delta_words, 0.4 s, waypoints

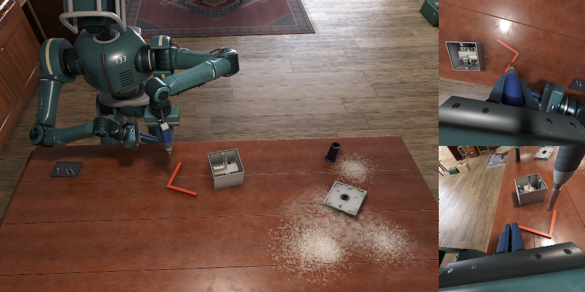R -264 944 821, 80 58 18, 22 0 -97, 3. L -193 826 738, -1 100 0, -100 -1 -3, 29. Base. Camera 1121, -1 77 64, 100 1 0

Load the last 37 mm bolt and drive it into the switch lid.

R down 1 near 1 tipaway 0 open 3 L right 0 tipaway 0 close 29 B501455500
